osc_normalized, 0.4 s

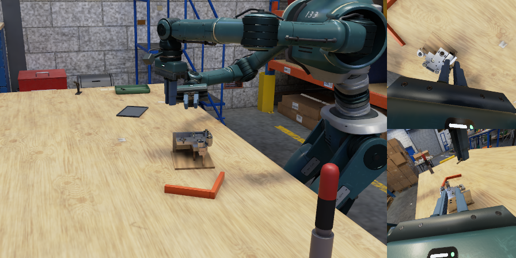R 480 16 900, 9 98 -16, 99 -10 -10, 20. L 548 127 943, 0 0 -100, 49 -87 0, 11. Base. Camera 566 1398 1267, -7 -95 -31, -100 6 1

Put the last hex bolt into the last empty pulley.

[0.000, 0.000, 0.000, 0.000, 0.000, 0.000, 0.65, 0.000, 0.000, 0.000, 0.000, 0.000, 0.000, 0.85, -0.031, 0.091, 0.017]
